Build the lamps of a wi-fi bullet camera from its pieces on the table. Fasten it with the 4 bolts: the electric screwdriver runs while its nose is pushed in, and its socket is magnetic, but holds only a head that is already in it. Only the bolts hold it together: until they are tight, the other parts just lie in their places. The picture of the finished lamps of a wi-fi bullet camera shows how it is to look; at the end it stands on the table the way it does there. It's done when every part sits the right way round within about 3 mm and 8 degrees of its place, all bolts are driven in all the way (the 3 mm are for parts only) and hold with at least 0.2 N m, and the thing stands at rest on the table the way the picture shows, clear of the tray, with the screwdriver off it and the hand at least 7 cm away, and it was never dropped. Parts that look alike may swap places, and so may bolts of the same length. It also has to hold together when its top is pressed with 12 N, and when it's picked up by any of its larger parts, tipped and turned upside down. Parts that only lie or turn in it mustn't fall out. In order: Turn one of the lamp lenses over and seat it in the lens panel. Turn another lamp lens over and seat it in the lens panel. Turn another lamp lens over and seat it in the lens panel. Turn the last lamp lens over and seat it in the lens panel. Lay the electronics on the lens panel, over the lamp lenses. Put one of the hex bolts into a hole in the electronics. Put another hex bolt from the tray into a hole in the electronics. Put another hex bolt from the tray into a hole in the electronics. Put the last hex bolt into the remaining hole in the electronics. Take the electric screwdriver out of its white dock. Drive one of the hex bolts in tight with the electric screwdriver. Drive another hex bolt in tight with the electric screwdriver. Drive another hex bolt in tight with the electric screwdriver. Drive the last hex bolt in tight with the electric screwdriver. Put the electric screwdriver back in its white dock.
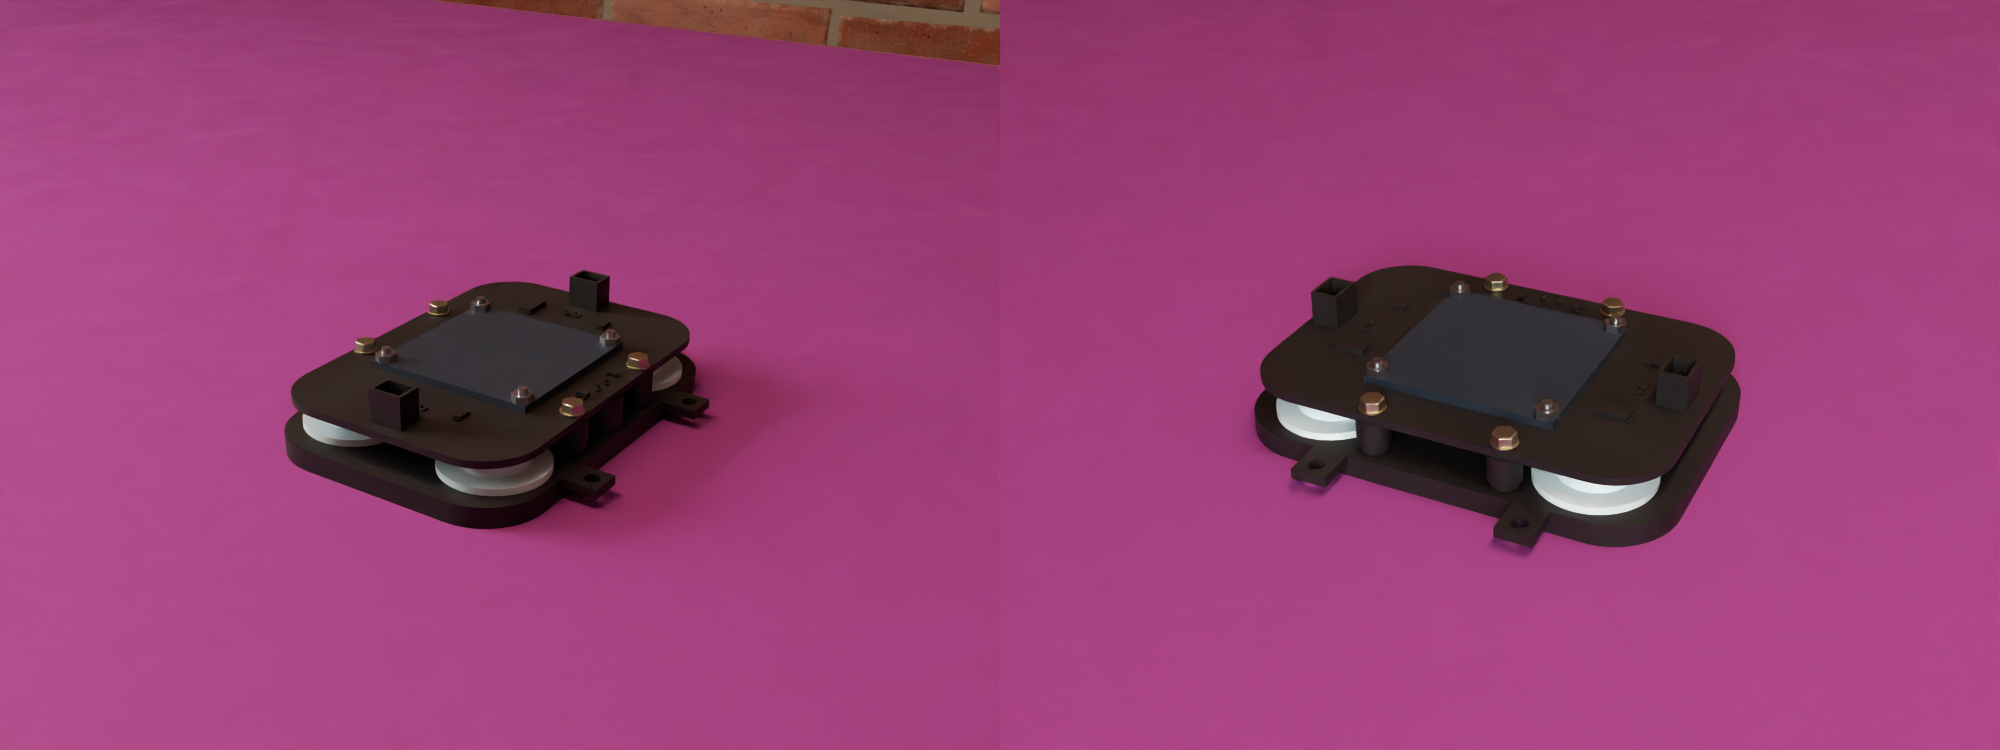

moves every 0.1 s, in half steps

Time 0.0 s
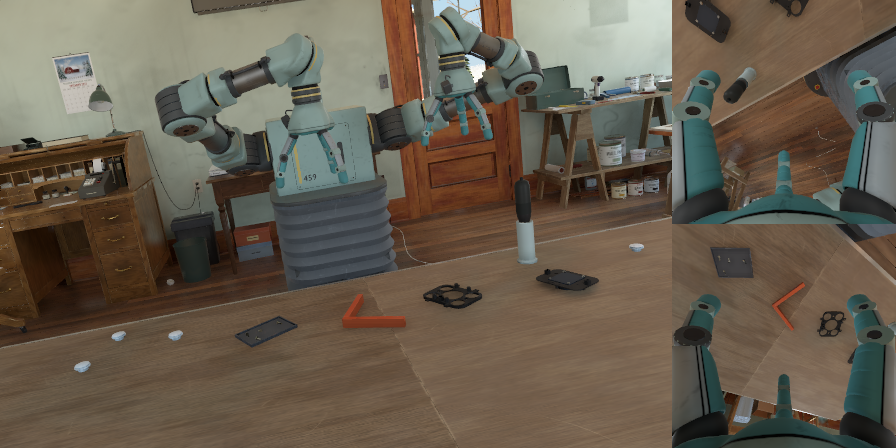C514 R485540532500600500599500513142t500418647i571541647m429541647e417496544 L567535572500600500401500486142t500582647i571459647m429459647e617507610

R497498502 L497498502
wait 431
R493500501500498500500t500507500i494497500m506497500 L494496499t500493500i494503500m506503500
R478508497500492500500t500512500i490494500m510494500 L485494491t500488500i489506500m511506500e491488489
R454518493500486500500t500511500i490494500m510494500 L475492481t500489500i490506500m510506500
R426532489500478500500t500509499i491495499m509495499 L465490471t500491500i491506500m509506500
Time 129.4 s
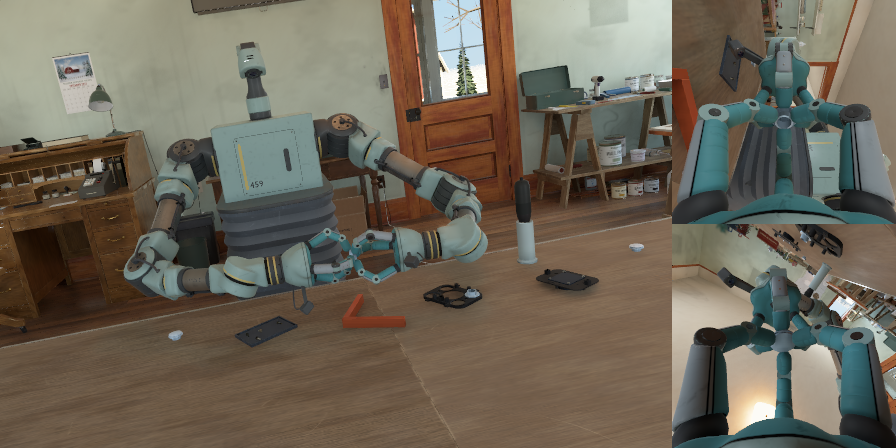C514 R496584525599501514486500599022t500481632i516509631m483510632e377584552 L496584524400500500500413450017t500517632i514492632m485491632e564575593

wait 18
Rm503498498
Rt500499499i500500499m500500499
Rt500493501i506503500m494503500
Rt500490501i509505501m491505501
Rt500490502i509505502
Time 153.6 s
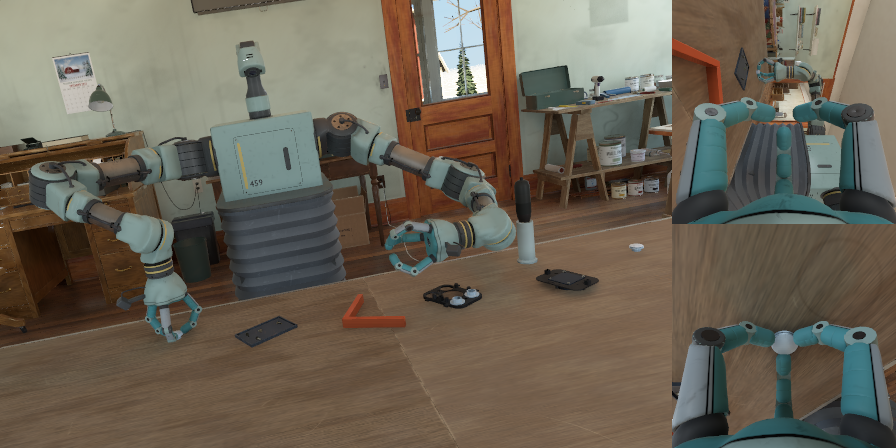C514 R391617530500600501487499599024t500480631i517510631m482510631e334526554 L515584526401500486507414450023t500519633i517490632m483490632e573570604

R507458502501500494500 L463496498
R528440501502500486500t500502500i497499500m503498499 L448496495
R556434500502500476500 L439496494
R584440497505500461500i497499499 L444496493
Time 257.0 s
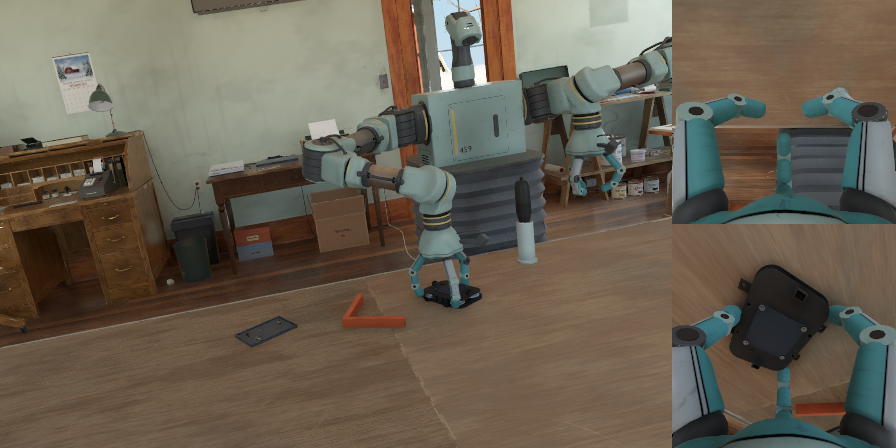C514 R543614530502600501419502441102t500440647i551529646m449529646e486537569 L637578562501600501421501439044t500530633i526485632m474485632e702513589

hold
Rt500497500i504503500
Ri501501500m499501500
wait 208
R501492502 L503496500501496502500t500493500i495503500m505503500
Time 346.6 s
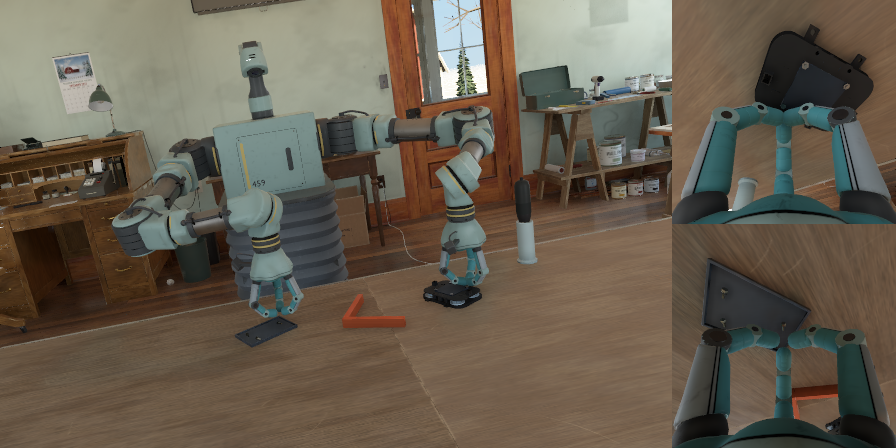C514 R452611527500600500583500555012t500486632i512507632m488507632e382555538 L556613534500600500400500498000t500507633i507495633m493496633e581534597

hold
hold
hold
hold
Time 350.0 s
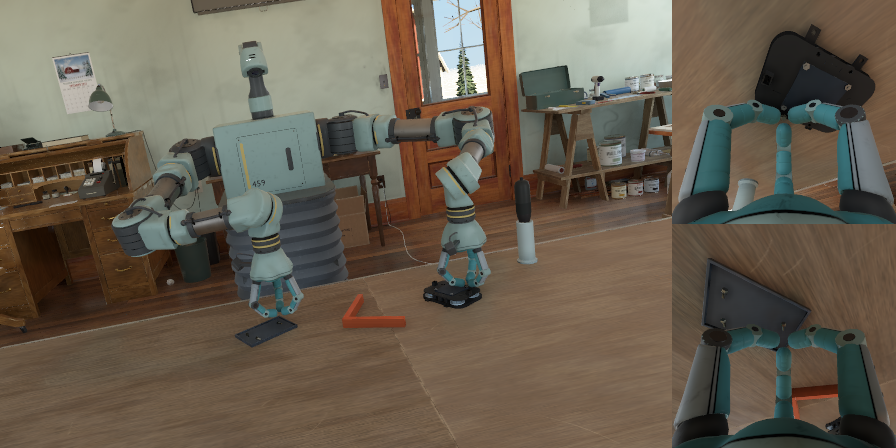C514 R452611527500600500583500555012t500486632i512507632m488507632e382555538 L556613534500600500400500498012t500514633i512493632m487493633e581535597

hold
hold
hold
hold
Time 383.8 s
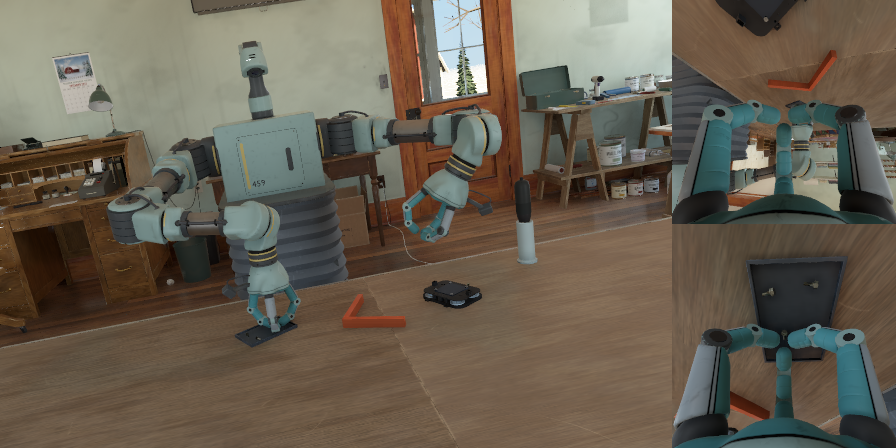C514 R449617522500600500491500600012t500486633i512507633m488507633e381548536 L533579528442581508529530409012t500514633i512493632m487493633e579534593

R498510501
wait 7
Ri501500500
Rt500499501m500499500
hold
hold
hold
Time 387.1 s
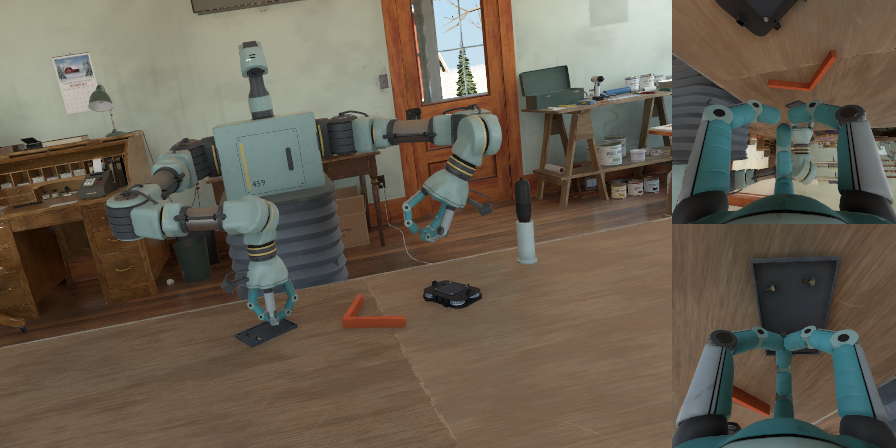C514 R450613522500600500491500600000t500492631i508504631m494504631e381546536 L533579528442581508529530409012t500514633i512493632m487493633e579534593

Rt500502499m503498498
hold
hold
hold
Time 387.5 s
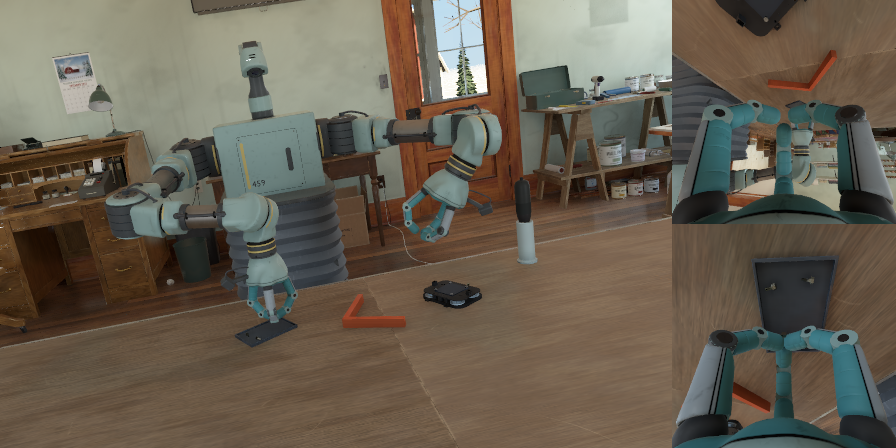C514 R450612522500600500491500600000t500492631i508504631m494503631e381545535 L533579528442581508529530409012t500514633i512493632m487493633e579534593

hold
hold
hold
R497498502
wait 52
R498494501500498500500 L494498502
R506482501500496497500 L480504500
R514468502499488496500 L464514500500498500500
R529462505494468489500 L449526499
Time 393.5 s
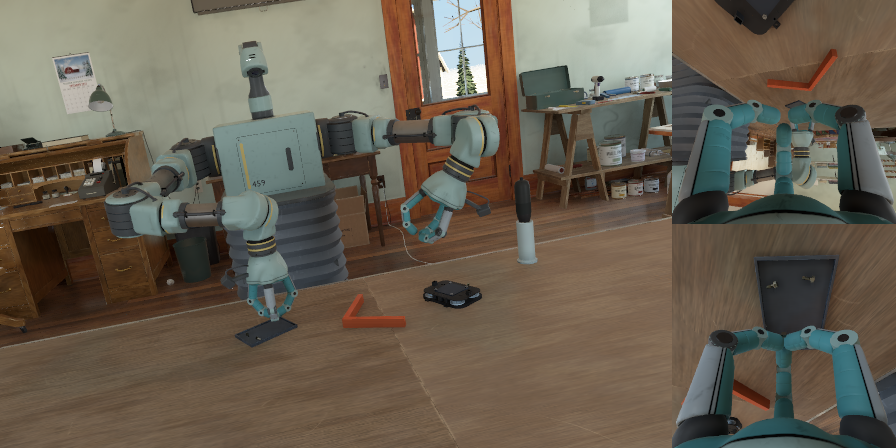C514 R450611522500600500489500599000t500492631i508504631m494503631e381544535 L531580528442581508529530409012t500514633i512493632m487493633e579535593

R542464508491444482500 L440536501
R556468510486424475500 L443538502498498501500
R567468511483412472500 L451536503
R575470512482406471500 L467524503
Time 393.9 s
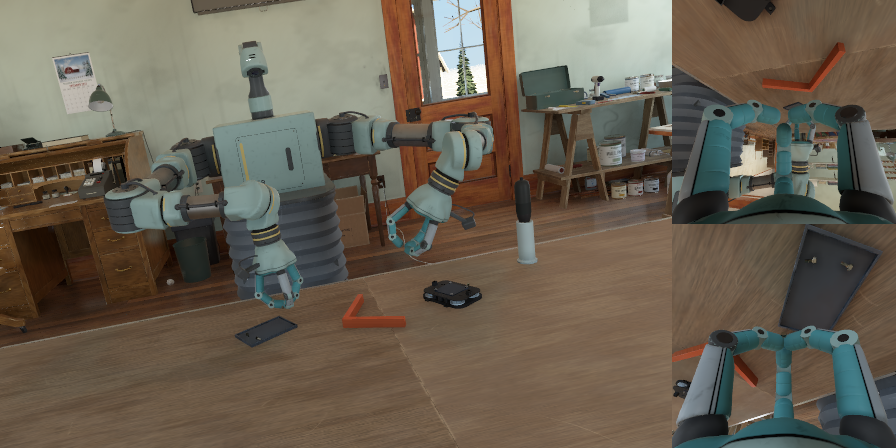C514 R458606523511599497457508590000t500492631i508504631m494503631e382542535 L523586528442581507530530409012t500514633i512493632m487493633e577539591

R581470513481404469500
R584470513477404470500t500502499 L492502503500500500500
R584470516469408471500
R584468516462408471500
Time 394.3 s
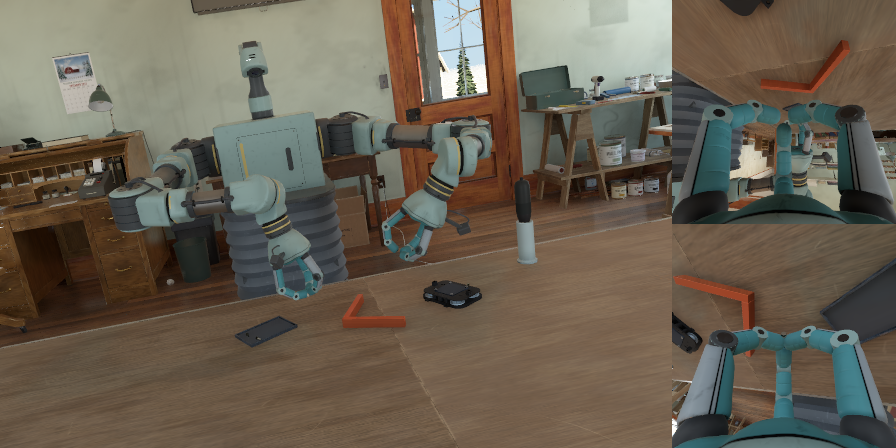C514 R472601524529596496422526556000t500492631i508504631m494503631e385542535 L521588528441581507530530409012t500514633i512493632m487493633e577540591

R582468517459410471500
R579468514457410470500
R581470513457412470500
R583470512451414473500
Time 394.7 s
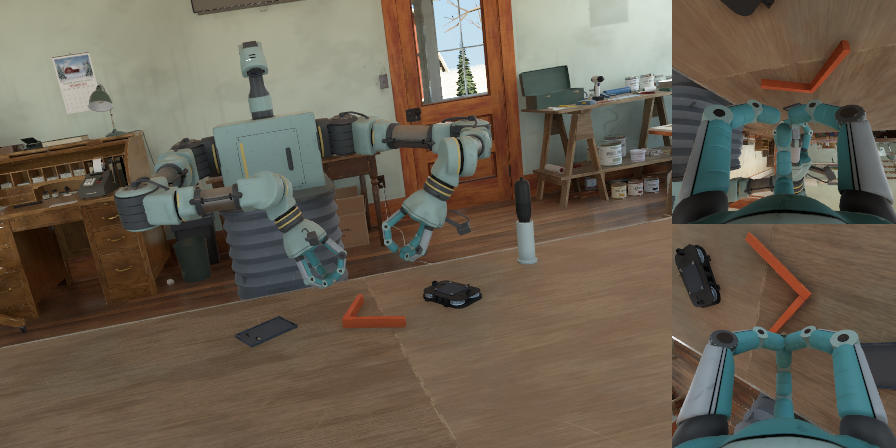C514 R485597526545589493411546507000t500492631i508504631m494503631e388542534 L521588528441581507530530409012t500514633i512493632m487493633e577540591

R584470510445418475500
R583470512439422474500
R581472513436424474500
R574476513436426474500
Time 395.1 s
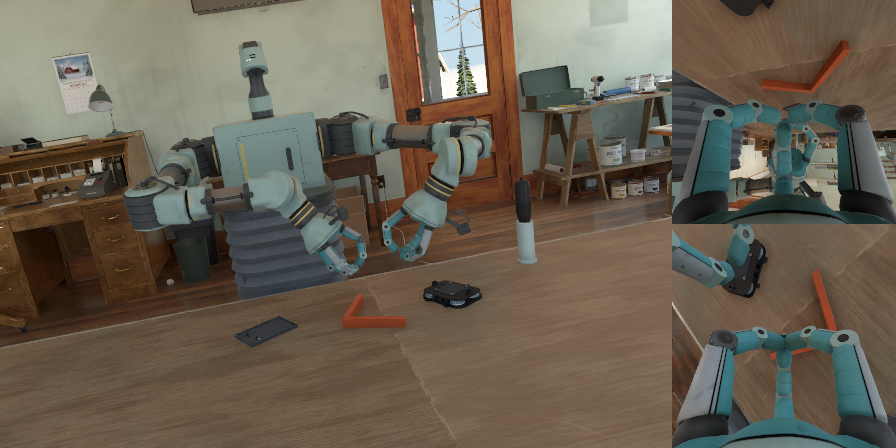C514 R499593527560579491426551456000t500492631i508504631m494503631e393542534 L521588528441581507530530409012t500514633i512493632m487493633e577540591

R569480510440430476500
R563488506451446480500
R561498503466462486500
R555512502480478490500
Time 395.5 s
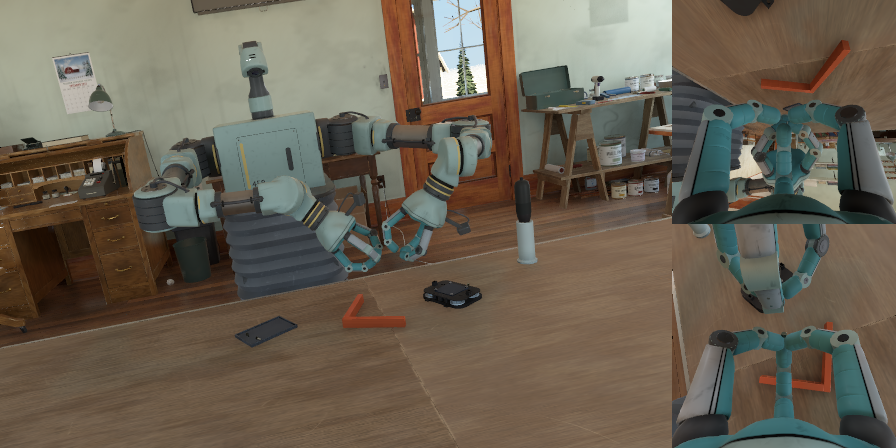C514 R510590527571569491451540422000t500492631i508504631m494503631e398544535 L521588528441581507530530409012t500514633i512493632m487493633e577540591

R547520501488488494500
R530518502
hold
hold
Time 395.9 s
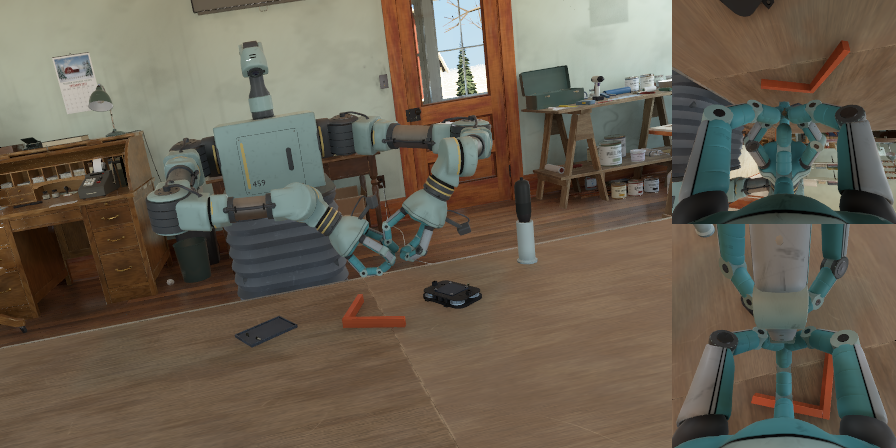C514 R516593527573567492457537418000t500492631i508504631m494503631e403547535 L521588528441581507530530409012t500514633i512493632m487493633e577540591

R498498501
hold
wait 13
L496498501
L490502500
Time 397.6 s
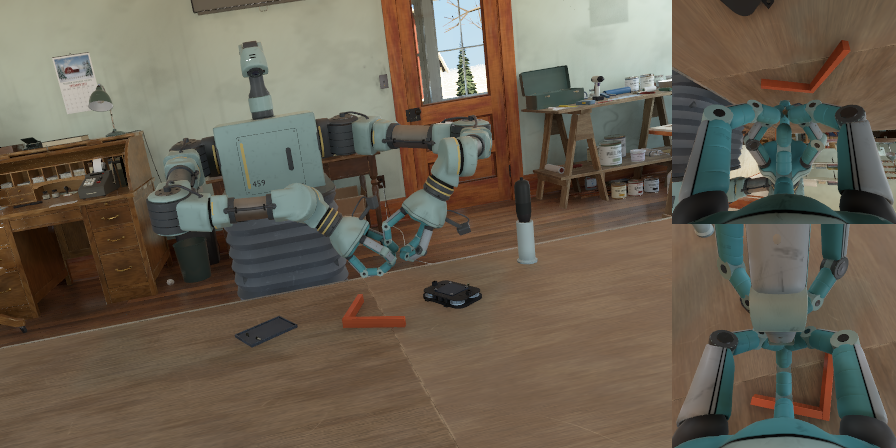C514 R516593527574567492457537418000t500492631i508504631m494503631e403547535 L521588528441581507530530409012t500514633i512493632m487493633e577540591

L483508501
L480512500
L480514500
hold
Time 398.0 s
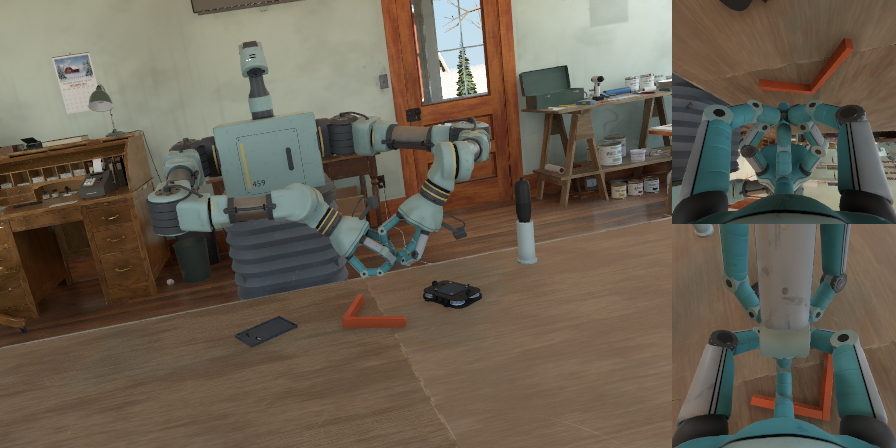C514 R516593527574567492457537418000t500492631i508504631m494503631e403547535 L518590527441581507530530409012t500514633i512493632m487493633e576541590

hold
hold
Rt500502499i497498498
Lm500501499
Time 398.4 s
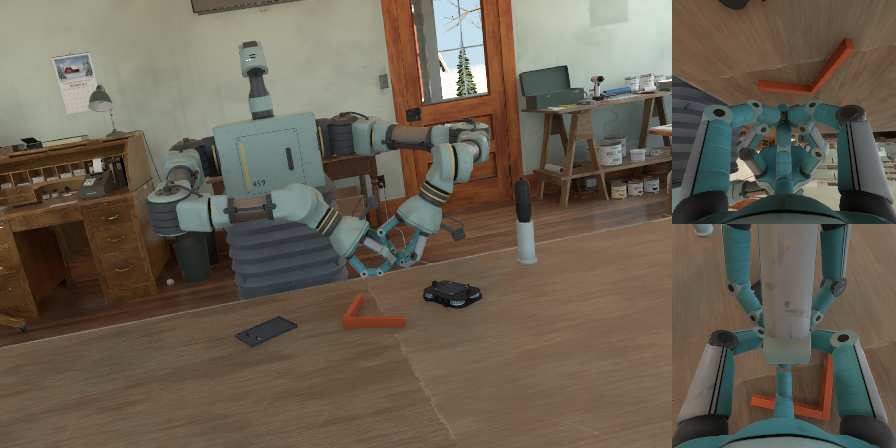C514 R516593527573567492457537418000t500492631i507504631m494503631e403547535 L518590527441581507530530409012t500514633i512493632m488493633e576542590

Lt500500499
hold
hold
hold
Lm501500500
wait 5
Lm500500501
hold
hold
hold
Lm499501500
Lt500496500i497502500m504503500
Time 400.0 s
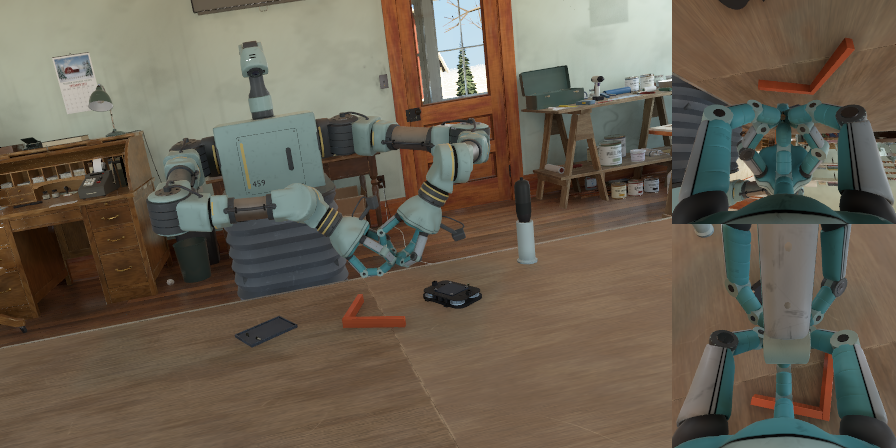C514 R516593527574567492457537418000t500492632i507504631m494503631e403547536 L518590527441581507530530409011t500514632i512493632m488493633e576542590

Li496502500
L498498504t500496500i496502500m505503499
Lt500496500i496502500m505503499
Lt500496501i496502500m505503500
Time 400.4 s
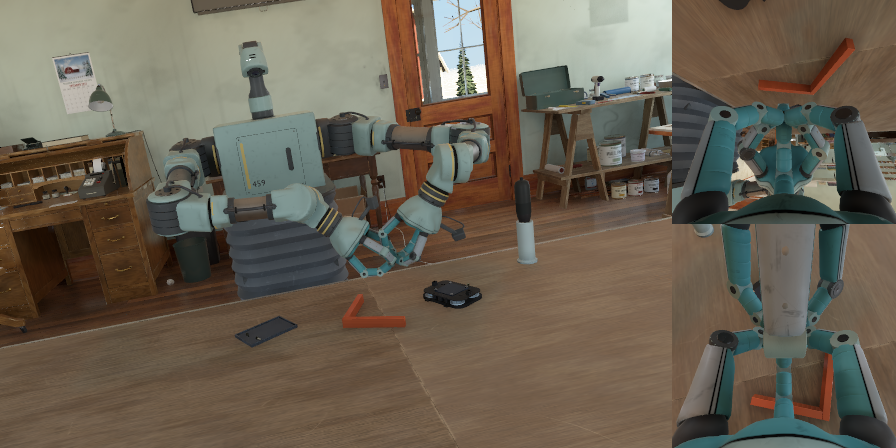C514 R516593527574567492457537418000t500492632i507504631m494503631e403547536 L518590528441581507530530409001t500509632i508496633m493496633e576542590

Lt500496500i496502500
Lt500500499i498501498m501501498
Lt500499498i497502497m503502497
hold
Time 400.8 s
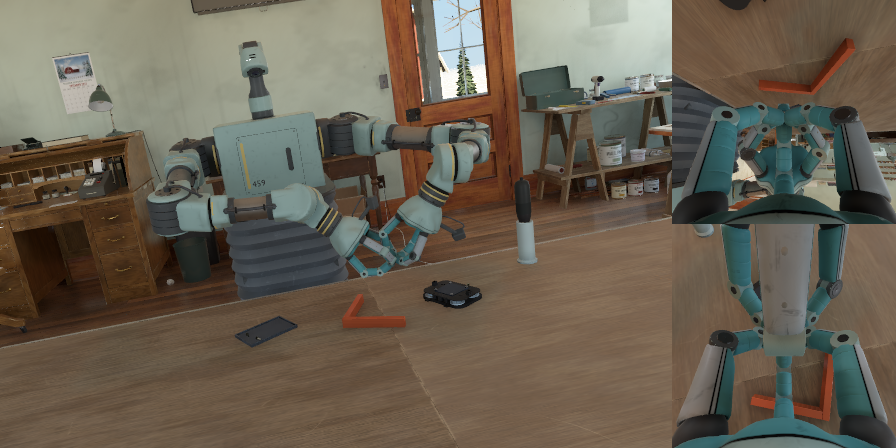C514 R516593527574567492457537418000t500492632i507504631m494503631e403547536 L518590528441581507530530409000t500508632i507496633m493496633e576542590

Lt500497499i496502498m504502498
hold
hold
hold
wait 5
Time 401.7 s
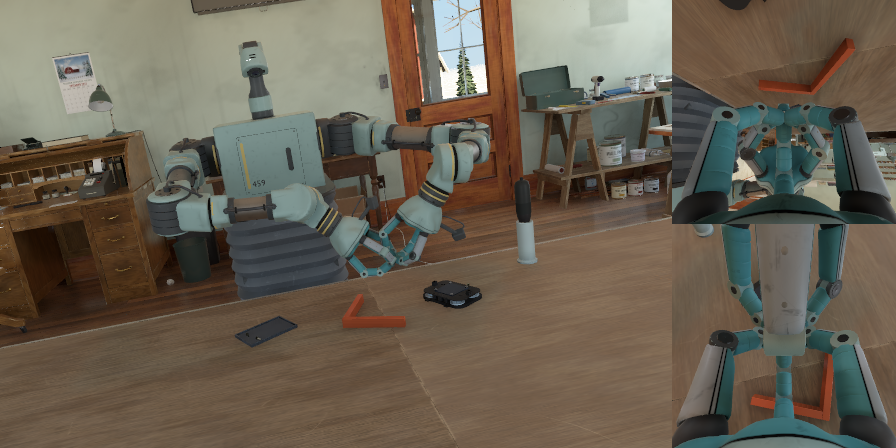C514 R516593527574567492457537418000t500492632i507504631m494503631e403547536 L518590528441581507530530409000t500508633i507496633m493496633e576542590

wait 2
Ri498498499m502499499
Rt500500501i500499500m500500501
Rt500498501i502501501m498502501
hold
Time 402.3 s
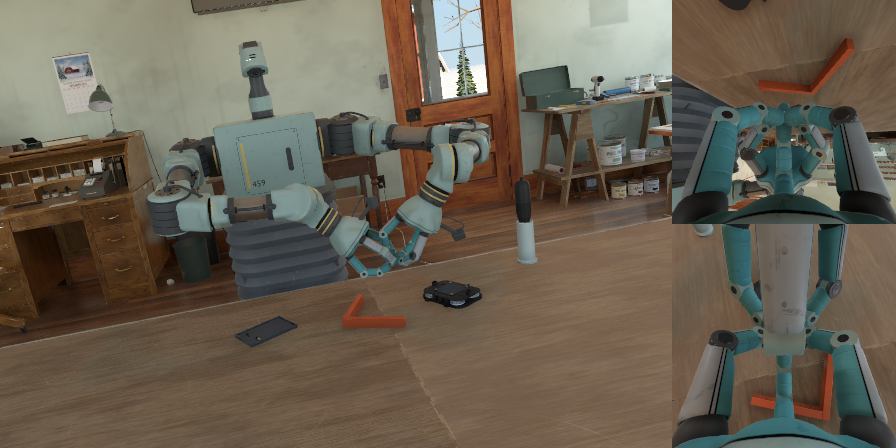C514 R516593527574567492457537418002t500491632i508505632m493505632e403547536 L518590528441581507530530409000t500508633i507496633m493496633e576542590

Rt500498500
Rm499500500 L497496502
L500492503
L502488503
Rt500499501 L507484502
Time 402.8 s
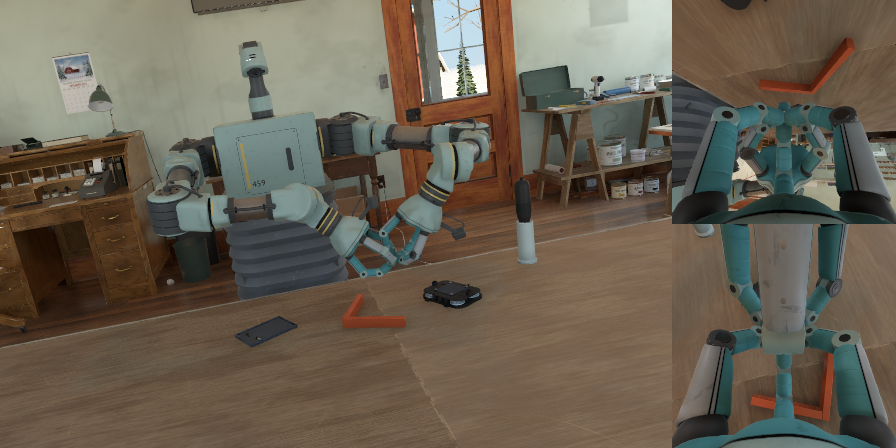C514 R516593527574567492457537418004t500490632i509505632m491505632e403547535 L518590528441581507530530409000t500508633i507496633m493496633e576541590

R492494503 L510480503506492498500
R488490504t500496500i503502500m497502500 L511478501513482497500
R481482505 L511478501529460495500
R477478506t500497500 L510480500545438495500
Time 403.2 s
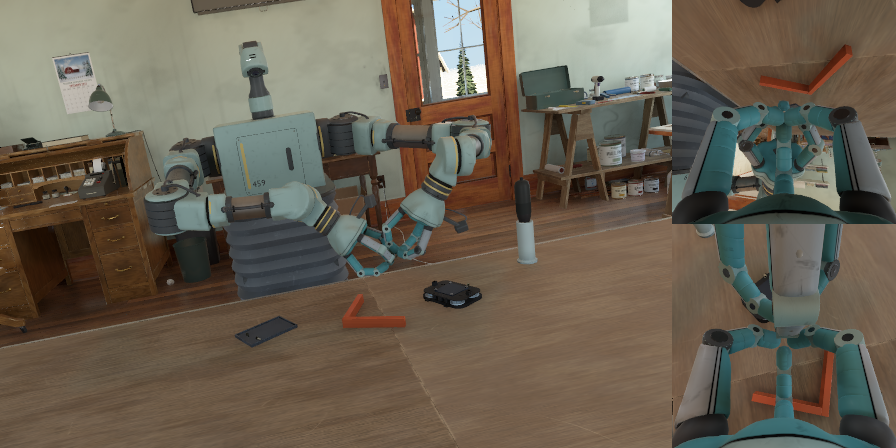C514 R515592527574567491457537418010t500487632i511507632m489506632e402546535 L520587528442581507541537416000t500508633i507496633m493496633e577540591

R477478506 L507484499559418494500
R481480505 L504488499566408494500e499490496
R487486503 L501492502566408494500
L501494502561416493500
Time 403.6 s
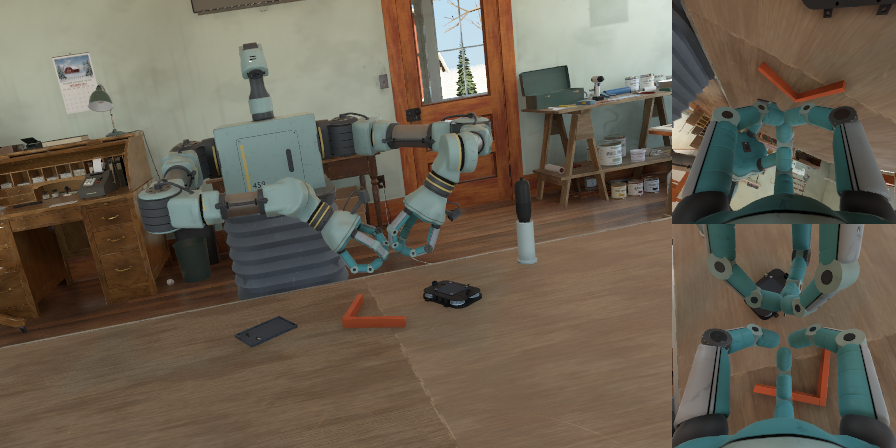C514 R512590528574567491457537418012t500486633i512507632m488507632e399545535 L521586527441580507572556460000t500508633i507496633m493496633e577538591

L498494501543440494500
R497496502
hold
hold
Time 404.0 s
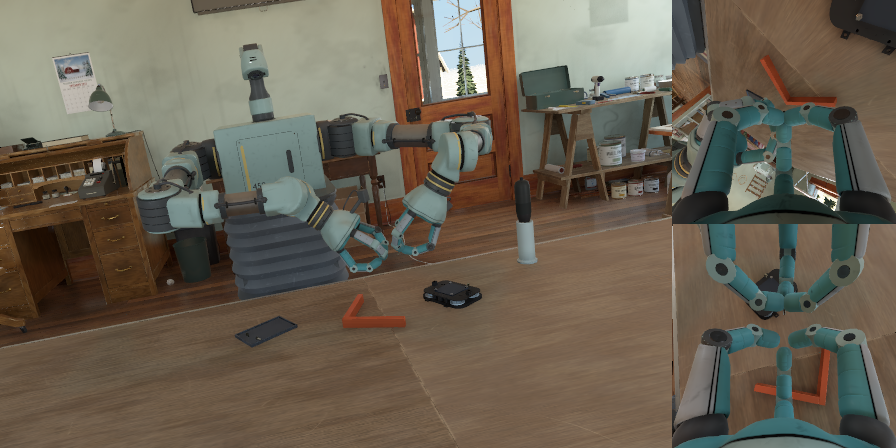C514 R512589528574567491457537418012t500486633i512507632m488507632e399545535 L521585527441581507579559483000t500508633i507496633m493496633e577538591

hold
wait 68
L497498502500498500500
R493498501506506501500 L505502506502496496500
R483500498512516503500 L518508514503492488500
